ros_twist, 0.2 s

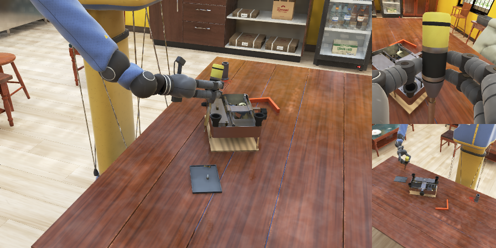R 580 -523 298, 52 81 -27, 85 -51 10, 31, tips 0 -27 176, 15 26 178, -15 26 178. Base. Camera 874 -1565 757, -30 82 -48, 94 35 1

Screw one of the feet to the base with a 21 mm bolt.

twist: {linear: {x: -0.013, y: 0.034, z: 0.048}, angular: {x: 0.32, y: -0.15, z: -0.59}}
gripper: {position: 0.016}
thumb: {thumb_x: 0.000, thumb_y: 0.000, thumb_z: 0.000}
index: {index_x: 0.000, index_y: 0.000, index_z: 0.000}
middle: {middle_x: 0.000, middle_y: 0.000, middle_z: 0.000}
cmd_vel: {linear: {x: 0.000, y: 0.000}, angular: {z: 0.00}}
